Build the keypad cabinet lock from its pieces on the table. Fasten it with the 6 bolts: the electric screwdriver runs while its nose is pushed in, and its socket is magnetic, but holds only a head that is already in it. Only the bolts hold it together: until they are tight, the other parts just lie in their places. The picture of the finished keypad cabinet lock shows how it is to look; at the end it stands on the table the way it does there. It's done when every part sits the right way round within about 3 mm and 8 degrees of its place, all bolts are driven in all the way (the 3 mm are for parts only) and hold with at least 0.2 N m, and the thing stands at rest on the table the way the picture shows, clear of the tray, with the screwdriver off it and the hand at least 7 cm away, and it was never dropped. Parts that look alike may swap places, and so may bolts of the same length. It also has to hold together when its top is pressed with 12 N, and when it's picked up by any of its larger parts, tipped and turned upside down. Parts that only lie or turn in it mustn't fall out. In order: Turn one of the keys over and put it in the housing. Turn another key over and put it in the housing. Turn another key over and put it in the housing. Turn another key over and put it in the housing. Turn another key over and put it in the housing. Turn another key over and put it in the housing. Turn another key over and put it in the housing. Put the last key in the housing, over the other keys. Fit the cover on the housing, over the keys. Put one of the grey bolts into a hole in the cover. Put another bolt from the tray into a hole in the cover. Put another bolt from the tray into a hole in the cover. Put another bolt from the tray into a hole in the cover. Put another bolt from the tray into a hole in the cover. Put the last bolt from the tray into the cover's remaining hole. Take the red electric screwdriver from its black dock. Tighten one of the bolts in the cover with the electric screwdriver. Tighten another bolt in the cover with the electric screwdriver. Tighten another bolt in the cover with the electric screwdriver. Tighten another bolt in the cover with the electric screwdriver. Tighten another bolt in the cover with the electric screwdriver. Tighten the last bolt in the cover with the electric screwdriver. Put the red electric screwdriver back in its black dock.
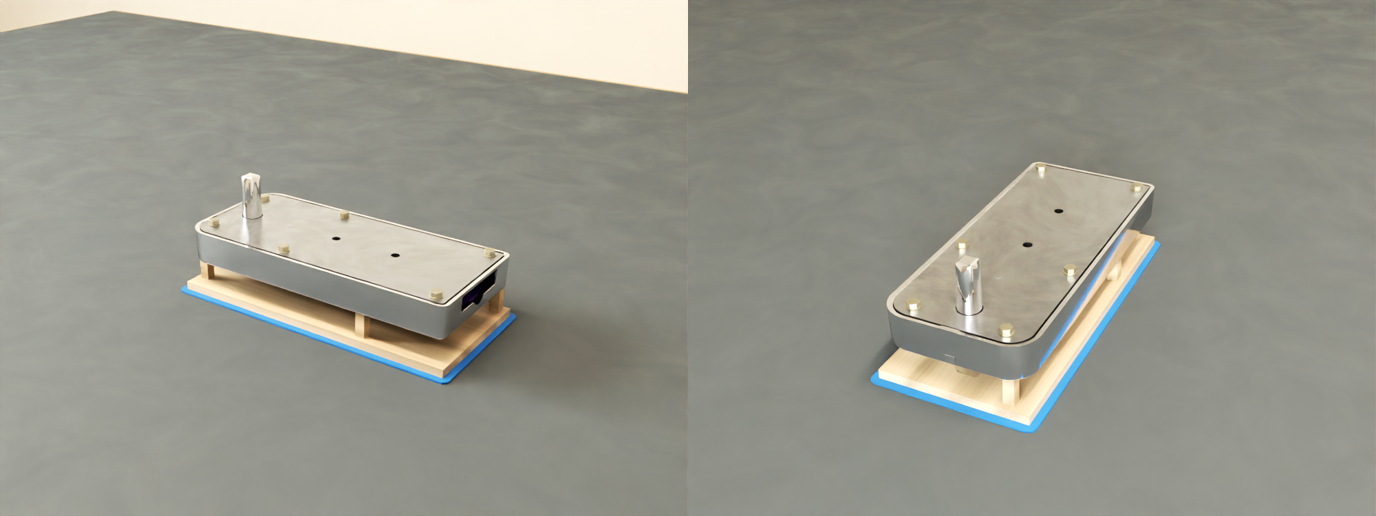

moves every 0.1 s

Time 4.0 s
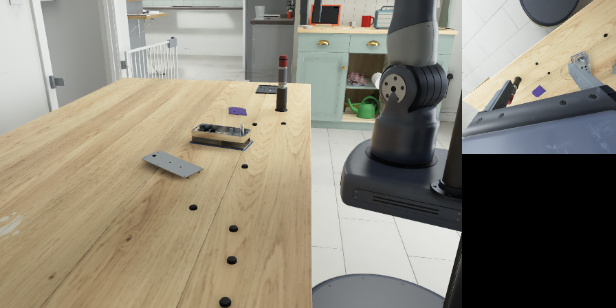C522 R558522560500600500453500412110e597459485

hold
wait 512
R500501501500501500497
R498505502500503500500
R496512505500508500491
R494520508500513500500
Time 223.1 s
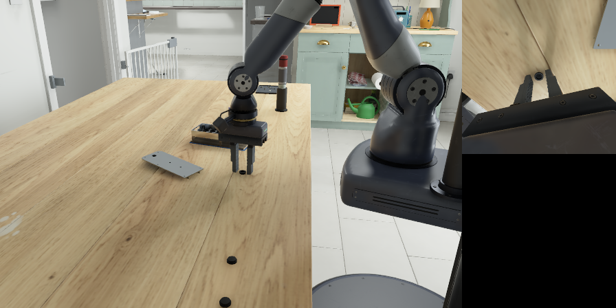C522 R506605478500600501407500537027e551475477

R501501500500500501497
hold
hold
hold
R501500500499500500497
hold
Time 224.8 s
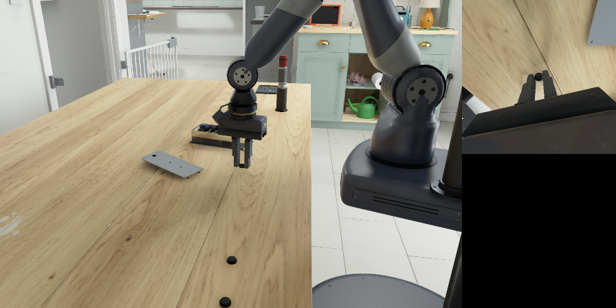C522 R506601481500600500407500537017e553473478

R495473524
R494474532
R493478538
R492485543
R490493546500501500500
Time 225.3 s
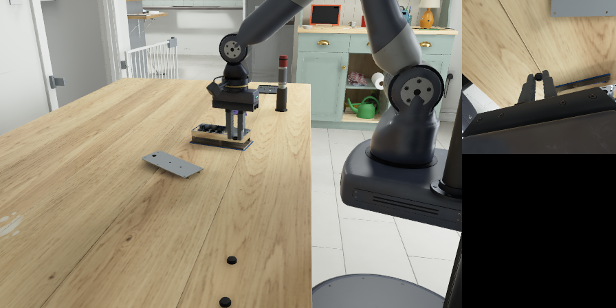C522 R501590500500600500407500537017e559470485

R489498549
R489499549
R490501548501500500500
R491504546
R492507541
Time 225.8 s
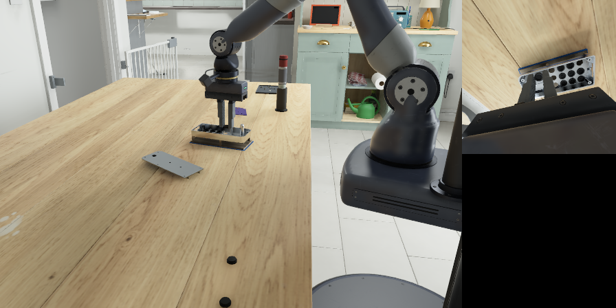C522 R495591526500600500407500538017e554476497

R493510533
R495510522
R498508511
R499505505
R500502501
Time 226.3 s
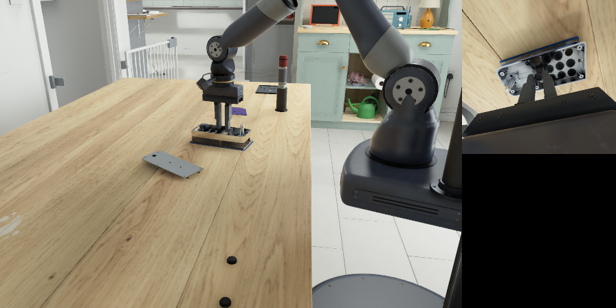C522 R493595534500600500407500538017e550481504

hold
hold
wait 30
R501500500
R500502500
R500504500
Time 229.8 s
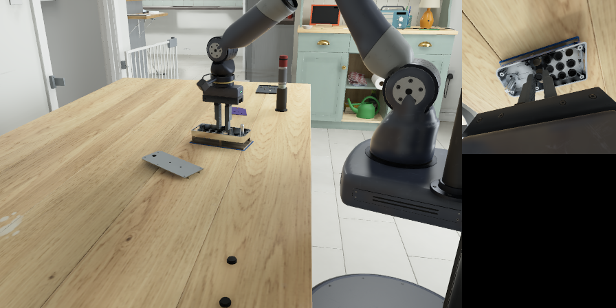C522 R493596534500600500407500538017e549481504

R500504500
R501504500
R501504500
R500504500
R500503500
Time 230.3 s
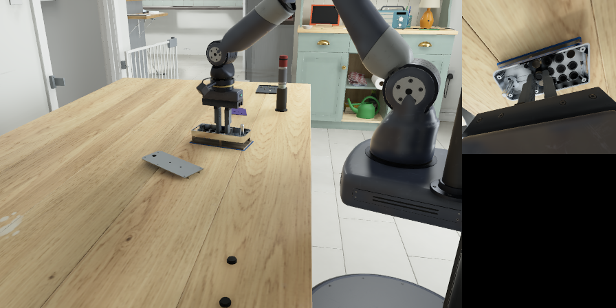C522 R493598534500600500407500538017e548483505

hold
R501501500
R501501500
hold
R501500500
hold
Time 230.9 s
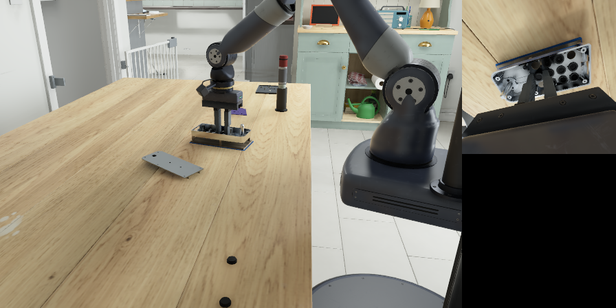C522 R493599534500600500407500538017e548483505

R501500500
hold
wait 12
R500500500500500500505
hold
hold
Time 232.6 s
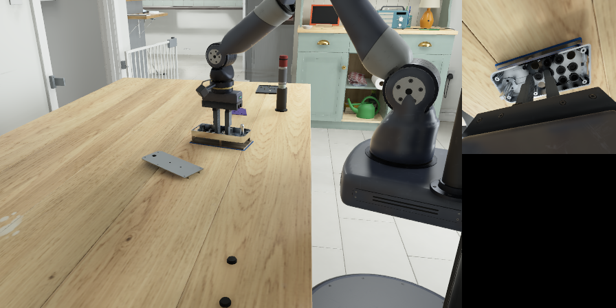C522 R492600534500600500407500538022e547483505

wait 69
R501499499
R501496499
R501492500
R501488500
R501484496
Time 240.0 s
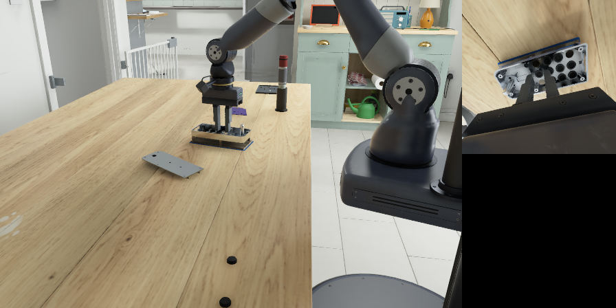C522 R493596534500600500407500538022e549482504

R501481489
R501482480500499500505
R501484469
R502489459500499500500
R502494455500498500500
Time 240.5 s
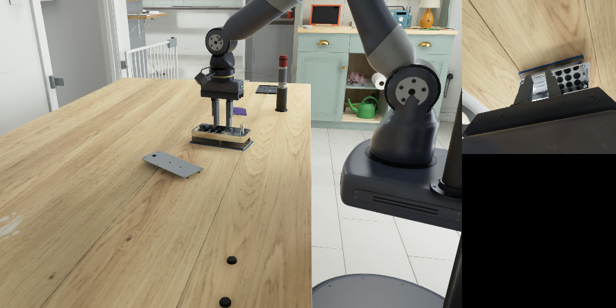C522 R493588518500600501407500536027e553476496

R502498452500498500500
R502499451500498500500
R503499450499498500504
R503499449499498500500
R503499449499498500500
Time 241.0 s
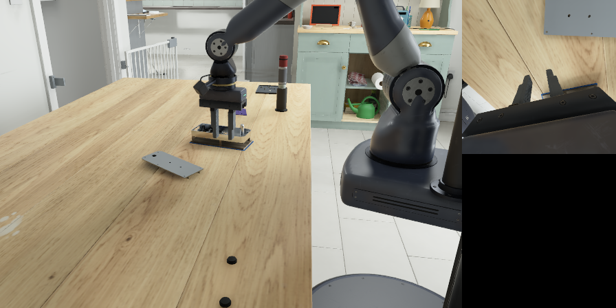C522 R494588491500600501406500533031e556472483

R503499450500498500500
R503499450500498500500
R502500451499498500500
R502500450499498500500
R503500450499498500504
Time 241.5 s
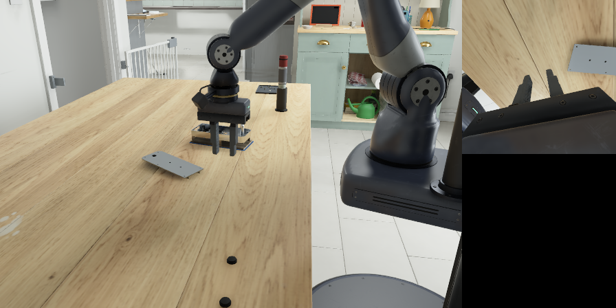C522 R495588464500600501404500529031e556471472

R503500450499498500503
R502499451499498500500
R502499451499498500500
R503500450500498500500
R503500450500498500503
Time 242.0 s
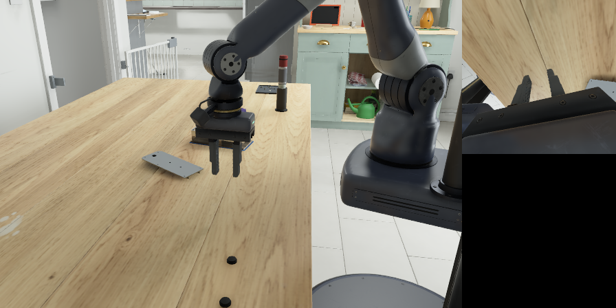C522 R497588436500600501403500526034e556473459

R502499451499498500500
R502499451499498500504
R502499451499498500500
R502500451499498501500
R502502452499498501500
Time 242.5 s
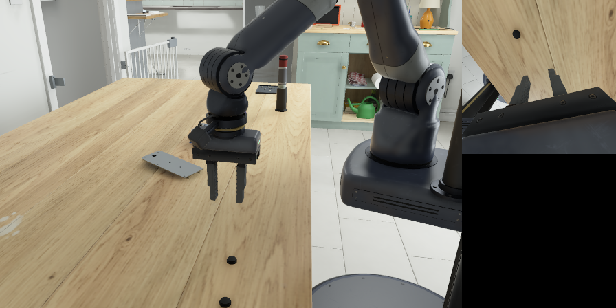C522 R497588409499600501402499522039e555478446

R503506455500498500500
R502510458500498500500
R501515464499498500504
R501518475
R501516486499499500500
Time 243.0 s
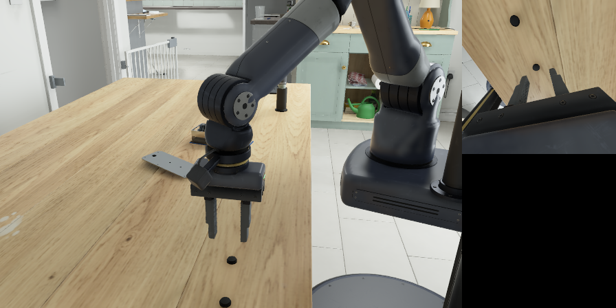C522 R498596390500600501402500519043e552486434

R501511493
R501506498
hold
hold
R500499501500500500503
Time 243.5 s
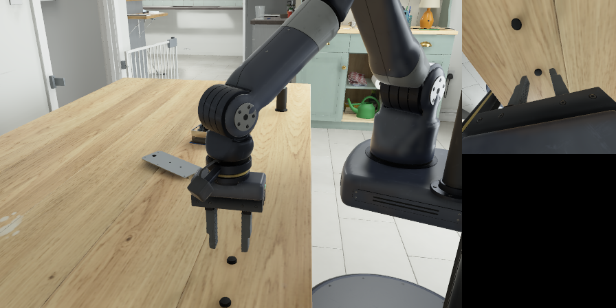C522 R498598389500600500402500518043e551488432

hold
R500499501500500500497
hold
hold
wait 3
R501499500500500500503
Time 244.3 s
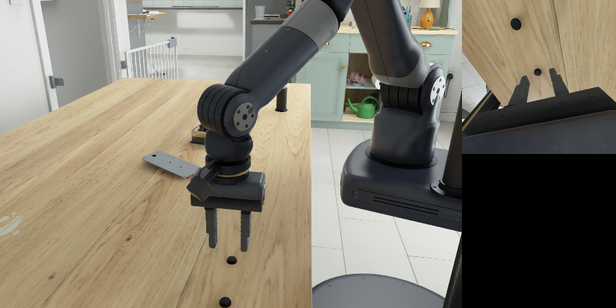C522 R498598389500600500402500519042e551489432

hold
R501500501500500500497
hold
hold
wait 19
R500499500500500501497
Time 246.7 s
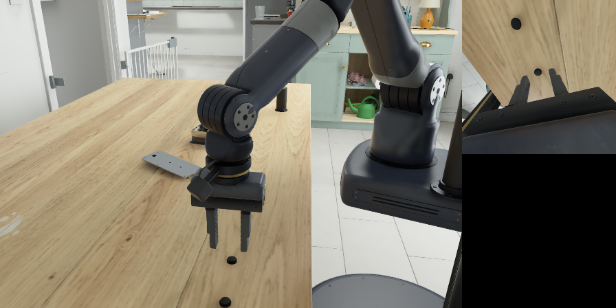C522 R498598389500600500402500519041e551489432

R501502500
R502507500500500500497
R502510499
R502510499500500500497
R502509499
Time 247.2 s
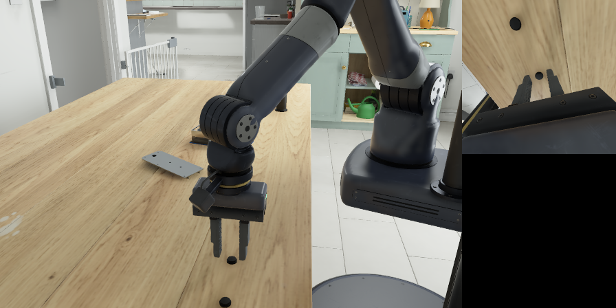C522 R499603389500600501402500519032e550490431

R501507500500500500497
R501506500
R501504500
R501503500
R501502500
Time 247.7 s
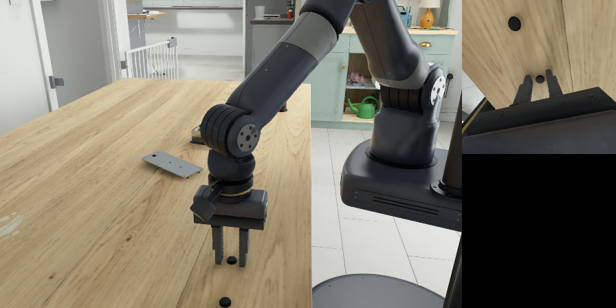C522 R499606388500600501402500519029e549492430

hold
R500500501499500500503
R500501501
R501501500500500500497
hold
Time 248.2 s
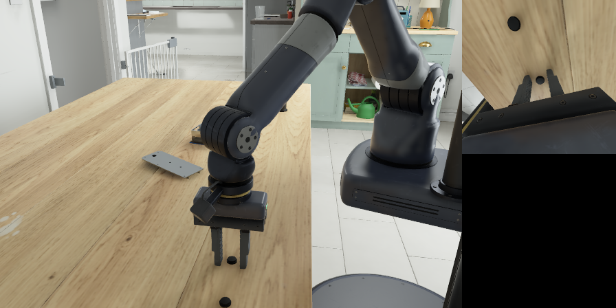C522 R499606388500600500402500519032e548492430

hold
R501500500500500500508
hold
R500500501500500500497
hold
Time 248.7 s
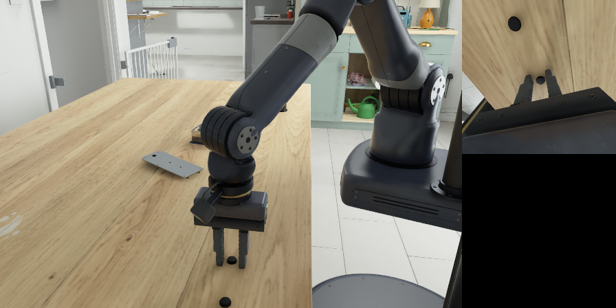C522 R499606388500600501402500519027e548492430

R500500501500500500497
hold
R501500501500500500497
hold
R501500500500500500497
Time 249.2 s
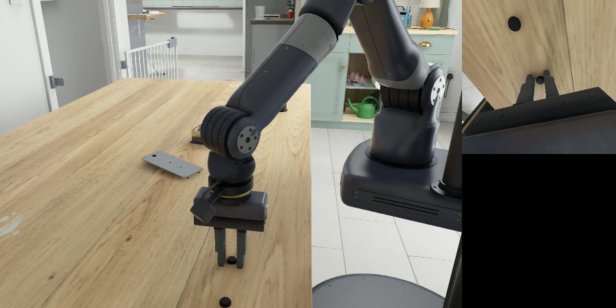C522 R499606388500600501402500519018e548492430

hold
R500500500500500500497
hold
hold
hold
R501500501
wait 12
R500498501499500500500
R501495503
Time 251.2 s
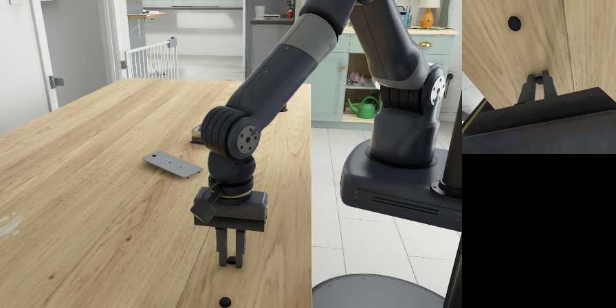C522 R499606388500600500402500519017e549492430

R501488508496501501500
R501483514493501502500
R501479524490502503500
R501479533487503503500
R502483541485503503500
